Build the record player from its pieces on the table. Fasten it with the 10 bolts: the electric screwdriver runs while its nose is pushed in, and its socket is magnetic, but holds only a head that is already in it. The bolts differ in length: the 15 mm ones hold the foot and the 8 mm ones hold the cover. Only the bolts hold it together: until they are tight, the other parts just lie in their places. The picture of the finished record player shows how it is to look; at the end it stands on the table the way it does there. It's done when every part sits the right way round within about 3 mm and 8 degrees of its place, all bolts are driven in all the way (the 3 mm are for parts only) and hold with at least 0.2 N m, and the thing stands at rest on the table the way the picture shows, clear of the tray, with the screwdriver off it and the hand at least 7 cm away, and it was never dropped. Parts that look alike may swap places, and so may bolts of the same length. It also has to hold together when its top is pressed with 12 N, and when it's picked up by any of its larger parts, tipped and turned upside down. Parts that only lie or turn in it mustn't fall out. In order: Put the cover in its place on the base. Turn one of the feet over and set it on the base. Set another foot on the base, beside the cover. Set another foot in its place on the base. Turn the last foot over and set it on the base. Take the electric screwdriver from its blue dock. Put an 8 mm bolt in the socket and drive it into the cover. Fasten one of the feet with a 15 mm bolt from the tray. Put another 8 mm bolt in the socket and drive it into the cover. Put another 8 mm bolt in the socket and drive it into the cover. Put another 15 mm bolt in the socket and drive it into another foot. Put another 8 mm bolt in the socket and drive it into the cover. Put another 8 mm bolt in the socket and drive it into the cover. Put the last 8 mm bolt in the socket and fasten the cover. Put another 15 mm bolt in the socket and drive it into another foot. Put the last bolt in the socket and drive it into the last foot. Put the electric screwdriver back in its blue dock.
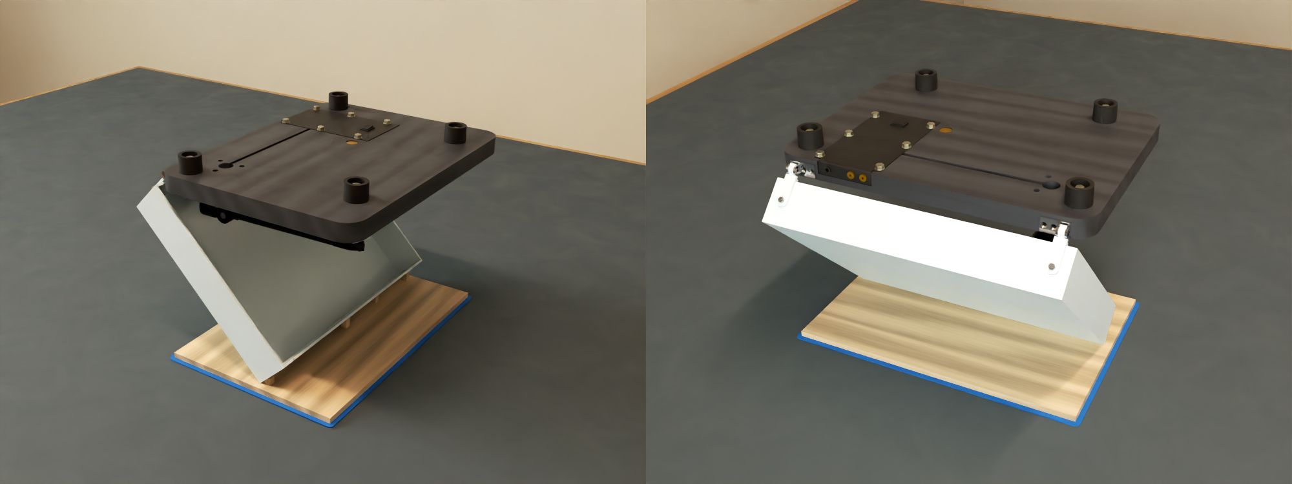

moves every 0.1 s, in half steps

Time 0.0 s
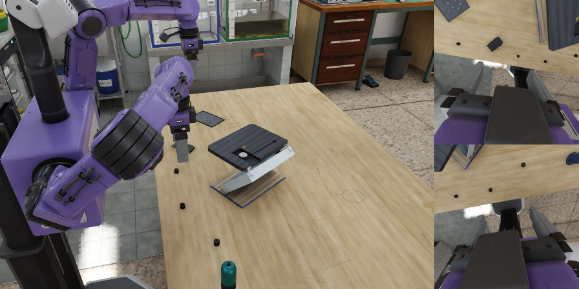C533 R474635446501600499522499402094e465575363 L475616545500600500521500402094e411556493

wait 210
R507500503502502496500
R519502506504506492500
R533504514509510484500
R552504520514516478500
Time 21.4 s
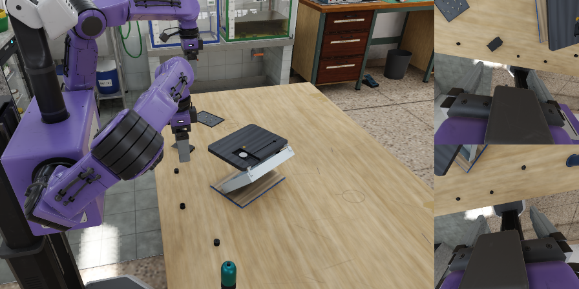C533 R476635446504600501520500402094e465575363 L475616545500600500521500402094e411556493

R568502529521520471500
R585498536528524464500
R598492544537526458500
R608482552543528454500
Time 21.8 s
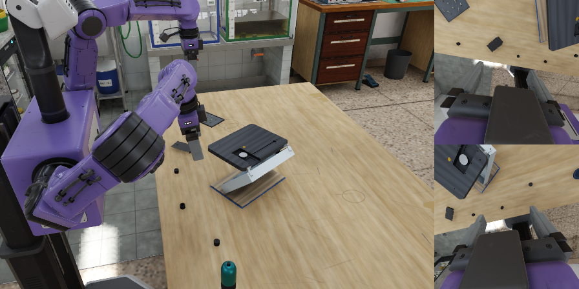C533 R488635451521597511509510401094e465576362 L475617545500600500521500402094e411556493

R613470559552528452500
R614456565561526451500
R609442571569522453500e508518480
R598430576578514454500e505518479
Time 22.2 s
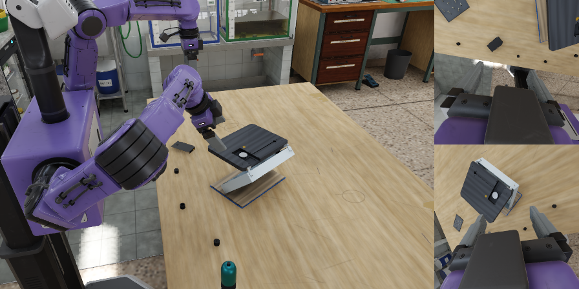C533 R505630461547582532501536407094e466579360 L475617545500600499521500402094e411556493

R578418580582506461500e504518478
R555412581586494466500e506520477
R527408583587480475500e506520477
R496412580582466483500e506520477
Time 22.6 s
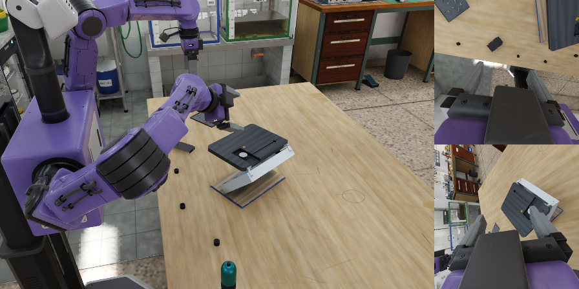C533 R516618473560551561510571430094e467581357 L475616545500600500521500402094e411556493

R461420575574452491500e504520478
R430436567562438499500e505520479
R402456555546428507500e504518481
R383482538528420512500
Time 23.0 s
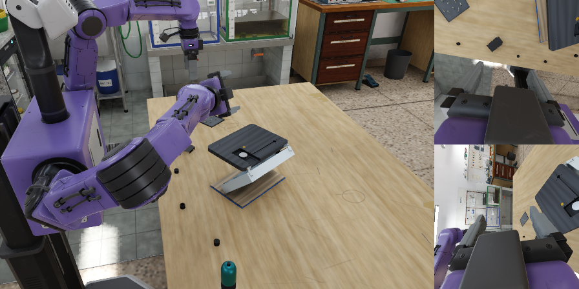C533 R509607484541522588527590465094e468583354 L475616545500600499521500402094e411556493

R373510519506418515500e501510487
R372538497486420515500e499506491
R381562475466424514500e497500495
R399588451447432512500e496498498
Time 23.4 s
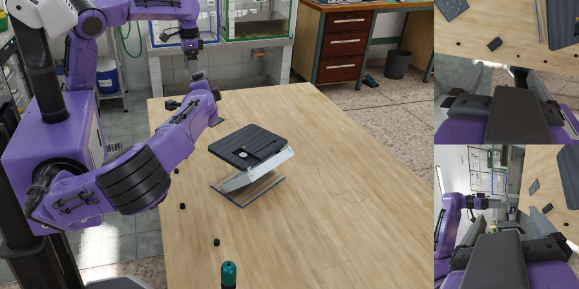C533 R490609486501524597532592477094e467585353 L475617545500600499521500402094e411556493

R423604429434442509500e496496498
R448614410424454506500e496494501
R476616393416468501500e496492501
R500614379412480495500e495492503
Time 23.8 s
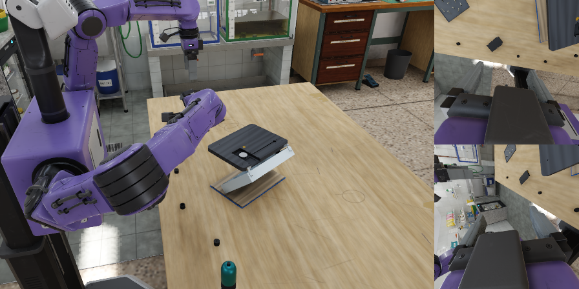C533 R480625475474555580537582456094e467584352 L475617545500600499521500402094e411556493

R523604371410490489500e495492503
R541592365412500485500e495492503
R555576368416506480500e496492505
R565560371422512478500e496492505
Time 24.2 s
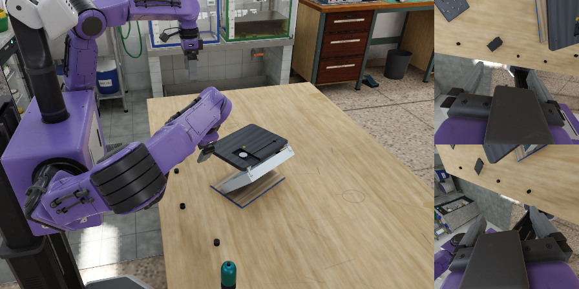C533 R484639455477585547543553427094e466583352 L475616545500600499521500402094e411556493

R568544379430516475500e497492507
R567530389437518475500e496492505
R562516402446516474500e498492504
R555508417455516477500e498494504
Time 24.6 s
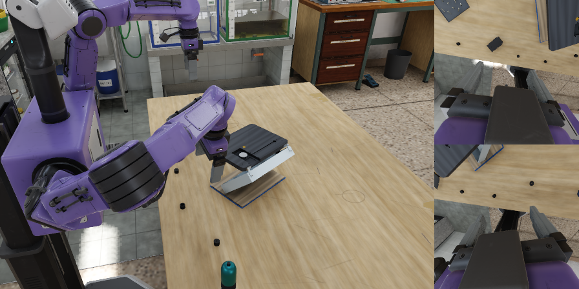C533 R494645438490598517541520411094e465582352 L475616545500600499521500402094e411556493

R544502434465512480500
R534500450473510485500e499496503
R522498468
R512500482489504495500
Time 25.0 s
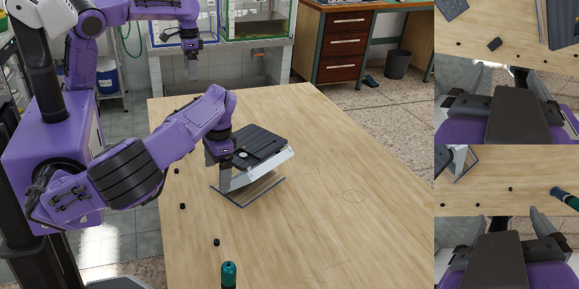C533 R500645429500600502536502407094e465582352 L475616545500600500521500402094e411556493

R505500494
hold
hold
hold
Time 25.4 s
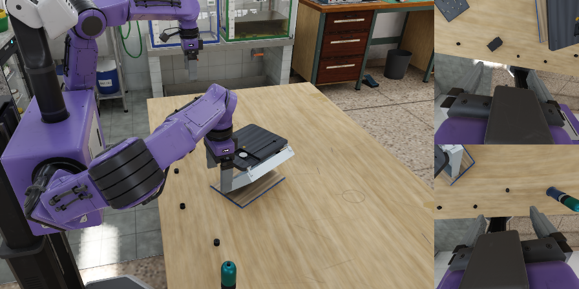C533 R500646428500600500535499407094e465582353 L475617545500600500521500402094e411556493

hold
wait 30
L498506501500502500476
L497516502500504500500
L495536506500510500500
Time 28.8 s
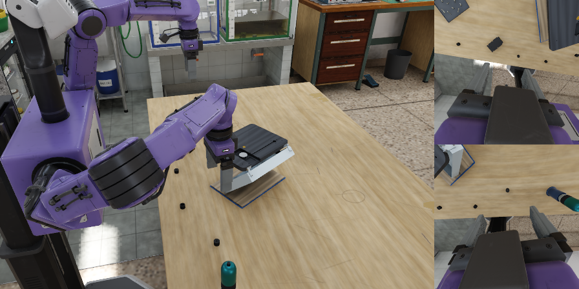C533 R500646428500600500535499406094e465582353 L475618546500600500520500402070e411556493

L491560511500518500500
L487588516500526500500
L485610520500532500500
L482626524500536500500e521506524
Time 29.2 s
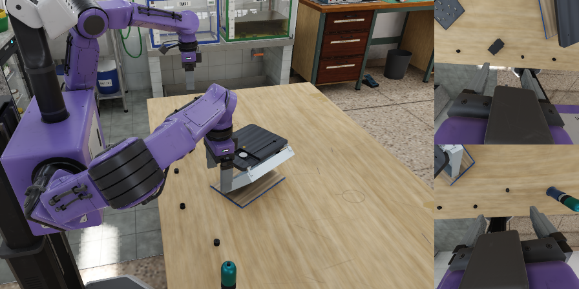C533 R500645428500600500535499406094e465582353 L473631548500600499507499400070e412556495

L481632525500538500500
L478636527502540499500
L476638529502540499500
L475638527502540499500
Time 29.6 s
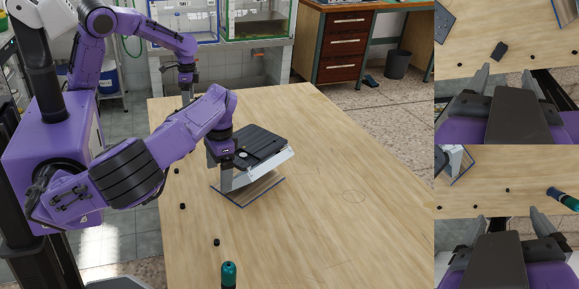C533 R500646428500600500535500406094e465582353 L471651552500600499486499401070e416557501

L476638526500540500500e544522562
L480638524500540500500
L480636524502540499500
L479630522502538499500
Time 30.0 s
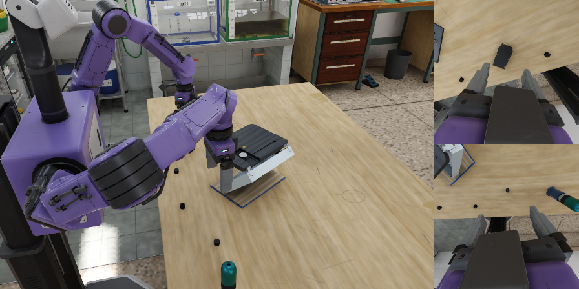C533 R500646428501600500535499406094e465582353 L468672556499600499466499406070e423561511

L479620519502534499500
L481598515502528499500
L486574512502522499500
L491546508
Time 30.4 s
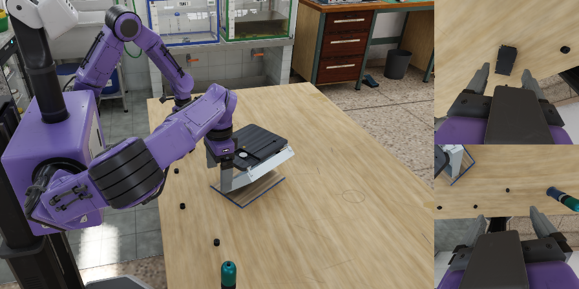C533 R500645428501600500535499406094e465582353 L465687559499600500452499412070e429566521

L496524505
hold
L500504500500502500500
hold
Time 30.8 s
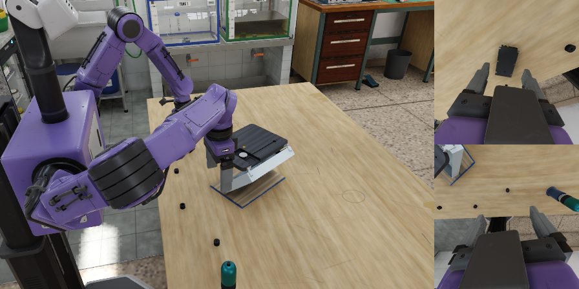C533 R500645428500600500535499406094e465582353 L465689559499600500450500413070e430568523

L500500500
hold
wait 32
L500502500
L502510499
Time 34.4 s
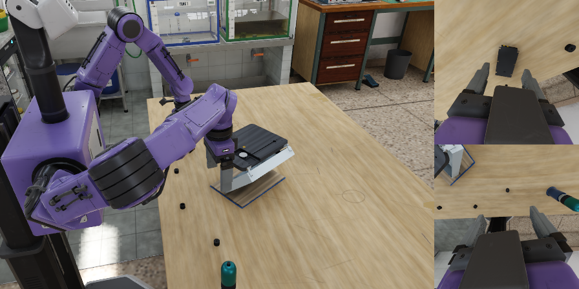C533 R500646428500600500535499406094e465582353 L465689559499600500450499414070e430568523

L503520498499500498496
L505532497
L507542495
L505548497
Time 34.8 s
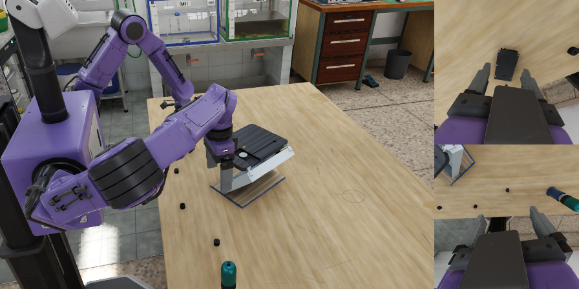C533 R500645428500600500535499406094e465582353 L466694559500600499450499414066e432570525

L505548497
L502542499
L502534499
L500522500
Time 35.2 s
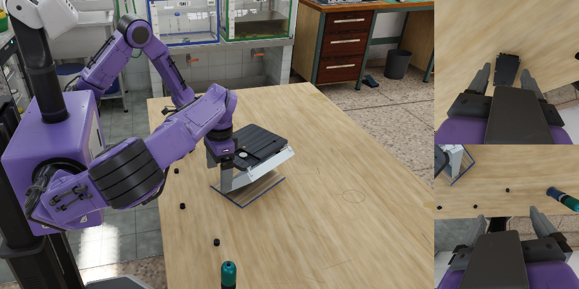C533 R500646428500600500535499406094e465582353 L466701559500600499450499414066e435574528

L500516500
hold
hold
hold
hold
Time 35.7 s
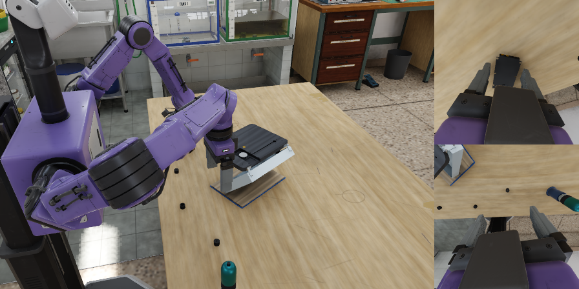C533 R500646428500600500535499406094e465582353 L466702559500600499450499414066e436575529

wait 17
L499502498
L499504498
L499508498
L499510498
L499512498
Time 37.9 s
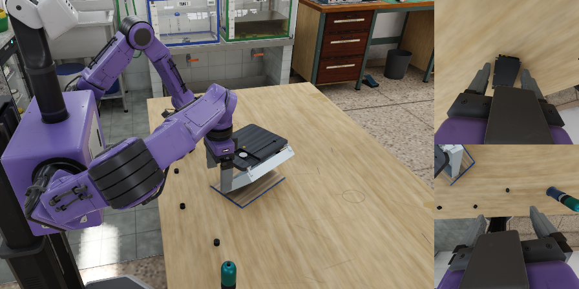C533 R500646428500600500535499406094e465582353 L466703558500600499450499414066e436576529

L500514500
L500512500
L500510500
L500508500
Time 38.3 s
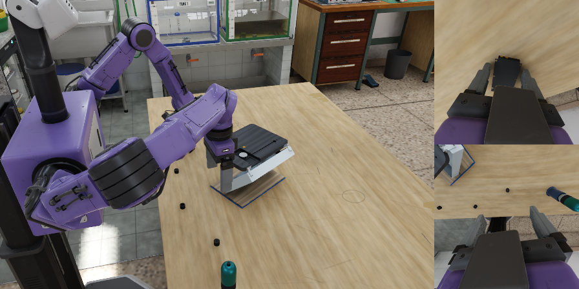C533 R500646428500600500535499406094e465582353 L466705558500600499450499414066e437577530

hold
hold
hold
hold
L500500500
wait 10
L500500500500502500494
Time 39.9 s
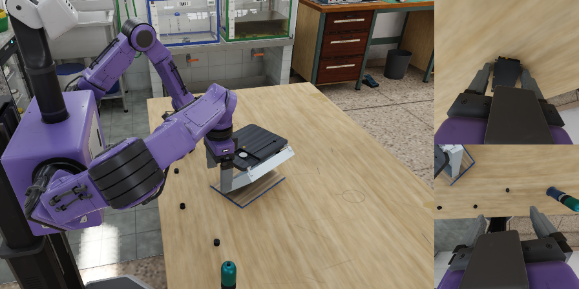C533 R500646428500600500535499406094e465582353 L466706558500600499450499414066e437578530

hold
L500500500500500500494
L500500500500500500494
L500500500500500500494
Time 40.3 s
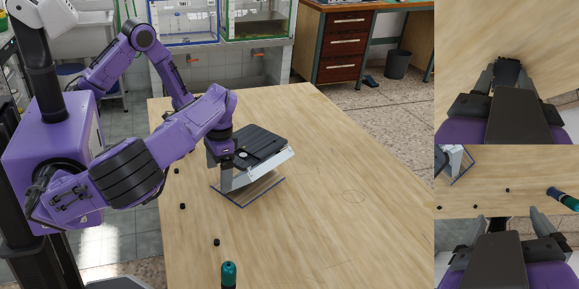C533 R500646428500600500535499406094e465582353 L466706558500600499449499414054e437578530

L500500500500500500494
hold
hold
L500500500500500500494
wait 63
R500504500500500500460 L500498500
R499514498500500500460 L500492500
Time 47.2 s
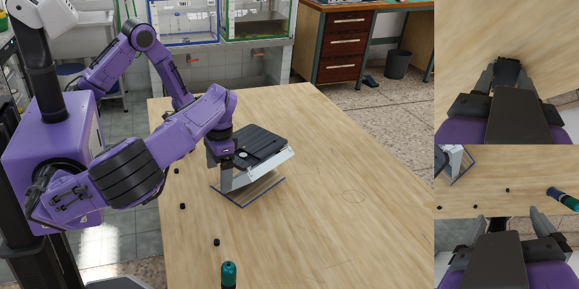C533 R500646428501600500535499406080e465582353 L466706558500600499449499414053e437578530

R499532498500500500460 L499480498
R499554498500500500469 L499464498e488476479
R499580498 L504446492
R499604498e528538498 L510428483500502500500
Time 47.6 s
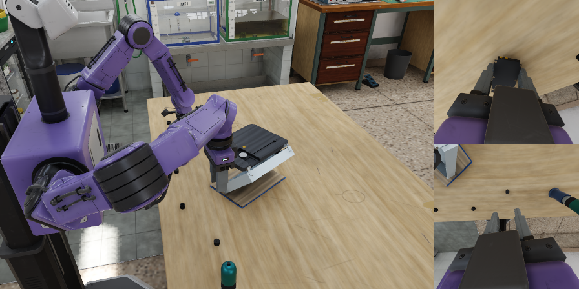C533 R500654428500600499535499406034e467584353 L466700558500600499449499414053e436575528

R501620497 L523414470500504500500
R501630497e537552504 L533402456
R502632499 L544394444500506500500
R499632498e537554511 L551390436500506500500
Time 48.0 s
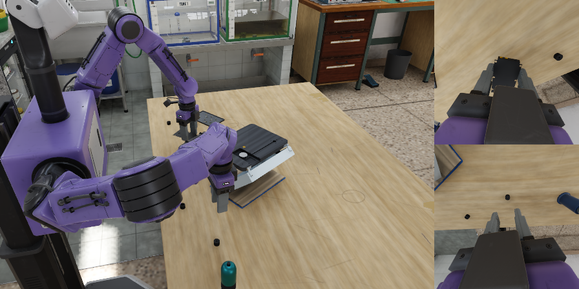C533 R501673428500600499535499406034e472591354 L471686551501600500447500415053e431567519

R499628498 L554390430500508500500
R498616501 L557390427498508501500
R499598503501500497500e525544515 L561392422498510501500
R499572503 L563396418498510501500
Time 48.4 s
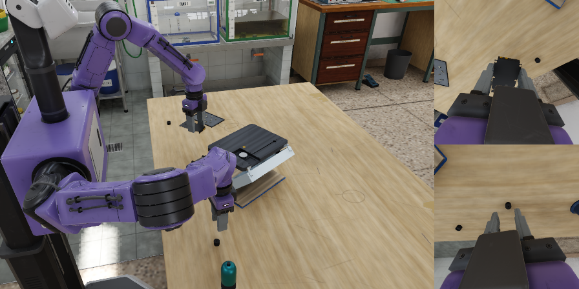C533 R500691428500600499535499406034e477598356 L480669541500600500444500417053e425562507

R501548502 L565400414498510501500e480490439
R500526500502500499500 L567404411500510500500
L571410406500510500500
L576422402500510500500e501502477
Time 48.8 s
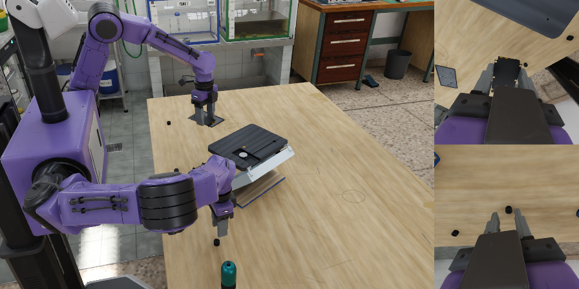C533 R501695428501600500535499406034e479601357 L490655527500600500439500421053e422560498

L581434399498510501500
L584450397498512501500e524514508
L587466393498512501500
L590480390500512500500e551530511
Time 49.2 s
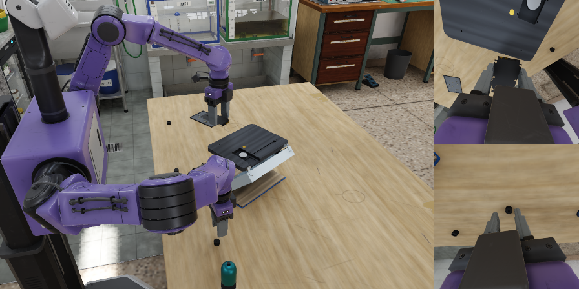C533 R500695428501600500535500406034e479601357 L503647511499600500435499424053e425562497

L592492389500512500500
L592508389499512498500e568548507
L588524394499512498500
L581538399499512498500e573566501
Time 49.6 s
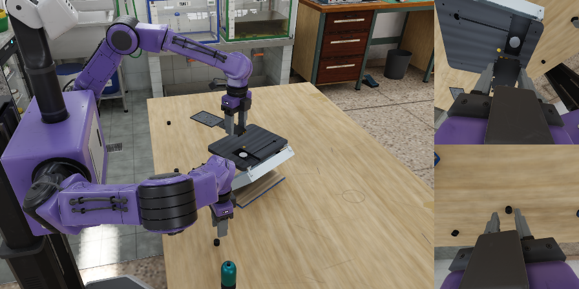C533 R501695428501600500535500406034e479601357 L517648495499600500430499429053e435569497

L571544408499510498500e568568497
L556546423499508498500e558562504
L539542444499506498500
L524532467
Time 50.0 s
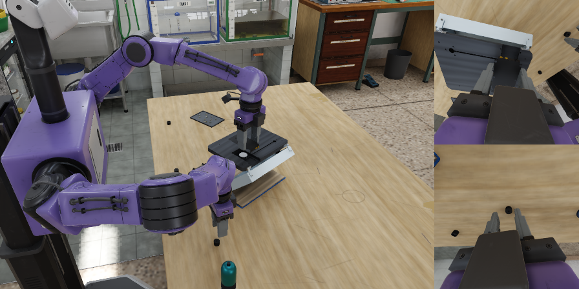C533 R501695428501600500535500406034e479601357 L525654483499600500427499432053e445579497

L511522485
hold
hold
L500502500
hold
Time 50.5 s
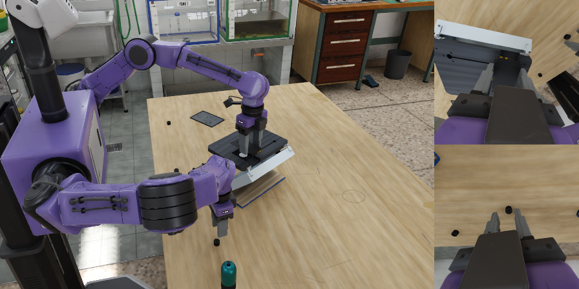C533 R501695428501600500535500406034e479601357 L526656482499600500427499432053e447581496

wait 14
L499502498
L499506498
L499512498
L498516497
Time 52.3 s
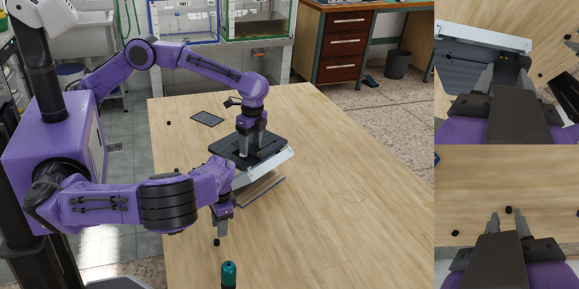C533 R501695428501600500535500406034e479601357 L526657482499600500427499432053e447581496

L498522497
L496524498
L497522499
L499518498
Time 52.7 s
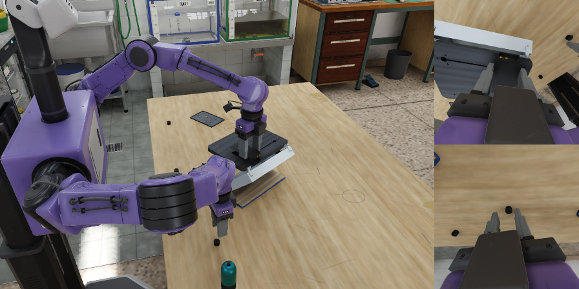C533 R501695428501600500535500406034e479601357 L526661482499600500427499432053e447582496

L500514500
hold
hold
hold
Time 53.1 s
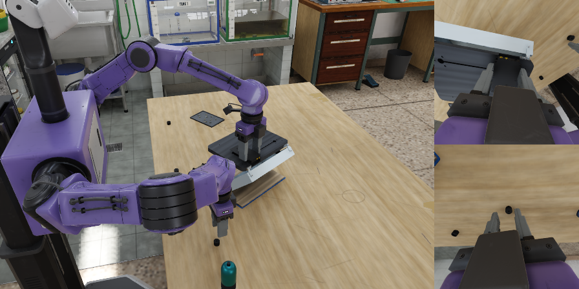C533 R501695428501600500535500406034e479601357 L526663482499600500427499432053e448582496

L499500498
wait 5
L500502500
L500504500
L500506500
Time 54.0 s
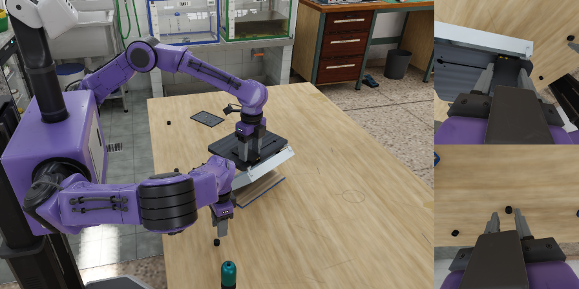C533 R501695428501600500535500406034e479601357 L526663481499600500427499432053e448583496

L500506500
L498506501e501502509
L498506501
L498506501e501502516
